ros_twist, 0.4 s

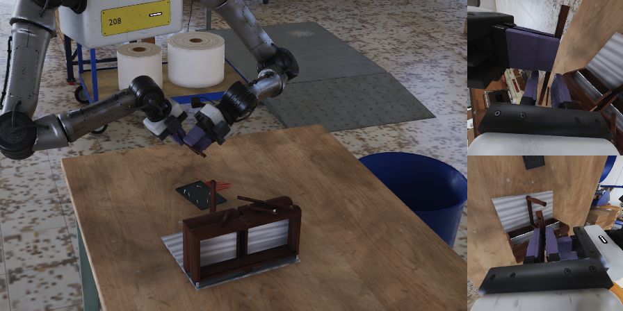R 304 -4 324, 0 55 -84, 0 84 55, 7. L 354 8 321, -1 -84 -55, 0 55 -84, 25. Base. Camera 1778 -906 1174, -71 52 -46, 58 81 2

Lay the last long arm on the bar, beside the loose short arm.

right_twist: {linear: {x: 0.000, y: 0.000, z: 0.000}, angular: {x: 0.00, y: 0.00, z: 0.00}}
right_gripper: {position: 0.000}
left_twist: {linear: {x: 0.002, y: 0.014, z: 0.007}, angular: {x: 0.00, y: 0.00, z: 0.00}}
left_gripper: {position: 0.031}
cmd_vel: {linear: {x: 0.000, y: 0.000}, angular: {z: 0.000}}
